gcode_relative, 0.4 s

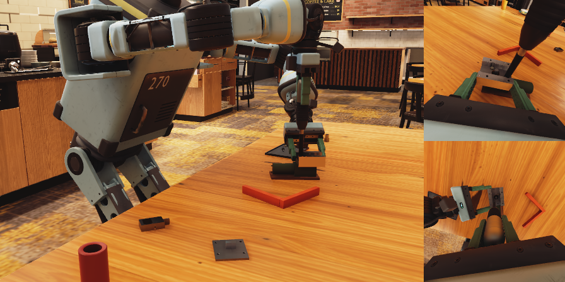R 527 15 212, 1 0 -100, 54 -84 1, 32. L 543 41 52, 40 -79 -47, -89 -45 0, 70. Base. Camera 841 -1071 369, -46 85 -24, 88 48 -1

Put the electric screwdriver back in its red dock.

T1 G91 G1 X-0.6 Y-22.1 Z44.8 A0.0 B0.0 C0.0 S0.0
T2 G91 G1 X-3.0 Y6.7 Z4.2 A0.0 B0.0 C0.0 S91.7
